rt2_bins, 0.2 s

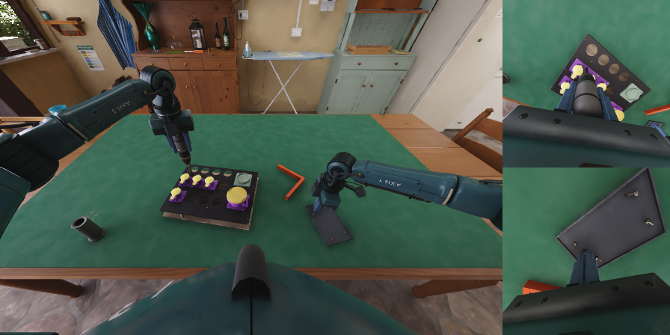R 448 -240 15, 0 5 -100, -99 13 0, 2. L 558 231 199, 1 0 -100, 26 -97 0, 35. Base. Head 0 44. Camera 112 0 542, 72 0 -70, 0 -100 0

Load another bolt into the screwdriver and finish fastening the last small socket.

0 128 128 128 128 128 128 255 128 128 127 128 128 128 196 128 128 128 128 128
